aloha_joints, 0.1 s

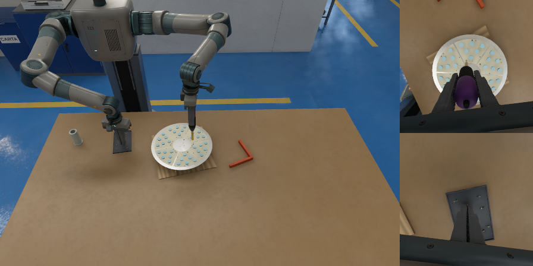R joints 91 1 -114 85 93 -66 -84, 566 92 31, 0 0 -100, -21 -98 0, 2. L joints 115 60 -118 93 102 -83 -67, 610 459 229, 1 0 -100, 99 -11 1, 35. Torso joints 683. Base. Camera 1496 467 1109, -67 2 -74, 3 100 0
[2.007, 1.039, -2.066, 1.623, 1.777, -1.442, -1.165, 0.28, 1.581, 0.009, -1.997, 1.491, 1.618, -1.146, -1.462, 0.02, 0.683, 0.000, 0.000, 0.000]

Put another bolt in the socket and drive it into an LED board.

[2.008, 1.039, -2.065, 1.623, 1.777, -1.444, -1.165, 0.00, 1.581, 0.009, -1.997, 1.491, 1.617, -1.145, -1.462, 0.02, 0.683, 0.000, 0.000, 0.000]
